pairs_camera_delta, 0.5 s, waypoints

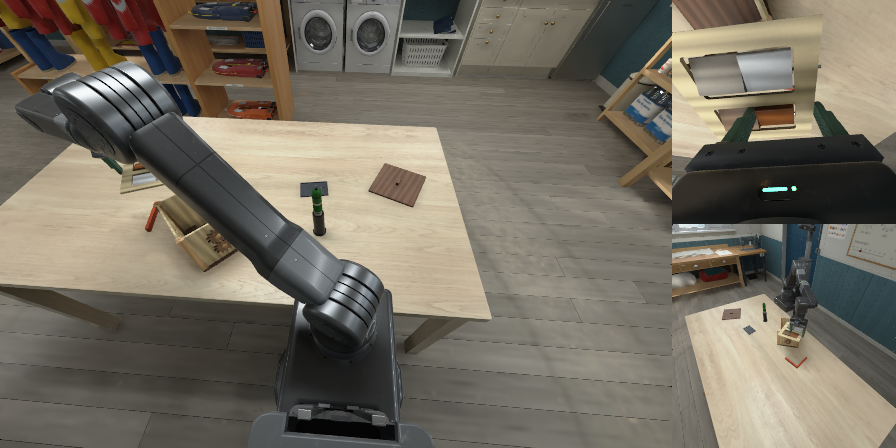R -587 -172 731, -12 46 88, -92 29 -27, 83. Base. Camera 742, 0 -59 -81

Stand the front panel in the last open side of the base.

position x=+101 y=-13 z=-57 rotation rx=-17.0 ry=-25.0 rz=+8.5 grip=-16 | base forward=+0 left=+0 turn_left=+0.0
